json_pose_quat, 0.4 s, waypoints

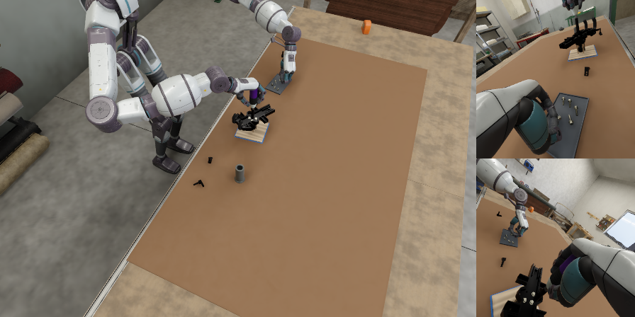R 686 -152 976, 19 14 -97, 65 72 23, 25, tips 21 38 152, 33 83 154, 9 83 153. L 702 262 777, -16 -10 -98, -60 80 2, 0, tips 25 -49 132, 28 -68 134, 8 -55 79. Base. Camera 1089 -1178 2033, -25 54 -80, 91 42 0
{"right": {"position": [0.686, -0.152, 0.976], "rotation": [0.066, 0.358, 0.926, 0.101], "gripper": 0.025, "thumb": [0.021, 0.038, 0.152], "index": [0.033, 0.083, 0.154], "middle": [0.009, 0.083, 0.153]}, "left": {"position": [0.702, 0.262, 0.777], "rotation": [0.092, 0.317, -0.944, 0.022], "gripper": 0.000, "thumb": [0.025, -0.049, 0.132], "index": [0.028, -0.068, 0.134], "middle": [0.008, -0.055, 0.079]}, "base": [0.000, 0.000, 0.000]}

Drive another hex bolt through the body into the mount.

{"right": {"position": [0.686, -0.148, 0.985], "gripper": 0.010, "thumb": [0.024, 0.061, 0.144], "index": [0.031, 0.072, 0.151], "middle": [0.008, 0.071, 0.149]}, "left": {"position": [0.702, 0.262, 0.783], "rotation": [0.113, 0.316, -0.941, 0.033], "thumb": [0.026, -0.056, 0.128], "index": [0.030, -0.060, 0.129]}}
